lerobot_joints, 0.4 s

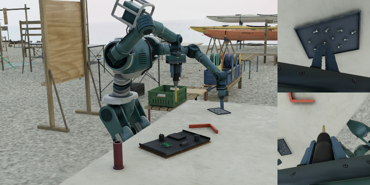R joints 128 23 -113 118 -61 70 127, 343 -52 1055, 0 0 -100, -71 -70 0, 36. L joints 86 41 -119 74 -87 56 -129, 537 300 793, 7 2 -100, -29 96 0, 9. Torso joints 406. Base. Camera 1062 -1982 1379, -44 88 -20, 90 44 -3
{"right_j1.pos": 127.6, "right_j2.pos": 23.2, "right_j3.pos": -112.7, "right_j4.pos": 117.6, "right_j5.pos": -60.9, "right_j6.pos": 70.3, "right_j7.pos": 127.2, "right_grip.pos": 33, "left_j1.pos": 86.0, "left_j2.pos": 40.5, "left_j3.pos": -119.1, "left_j4.pos": 74.0, "left_j5.pos": -87.3, "left_j6.pos": 56.2, "left_j7.pos": -128.7, "left_grip.pos": 8, "t1.pos": 406.2, "forward.pos": 0.0, "left.pos": 0.0, "turn_left.pos": 0.0}

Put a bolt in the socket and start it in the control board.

{"right_j1.pos": 127.7, "right_j2.pos": 23.2, "right_j3.pos": -112.6, "right_j4.pos": 117.5, "right_j5.pos": -60.7, "right_j6.pos": 70.5, "right_j7.pos": 127.2, "right_grip.pos": 0, "left_j1.pos": 85.0, "left_j2.pos": 39.9, "left_j3.pos": -119.2, "left_j4.pos": 73.0, "left_j5.pos": -87.7, "left_j6.pos": 55.4, "left_j7.pos": -124.7, "left_grip.pos": 9, "t1.pos": 406.3, "forward.pos": 0.0, "left.pos": -0.2, "turn_left.pos": 0.0}
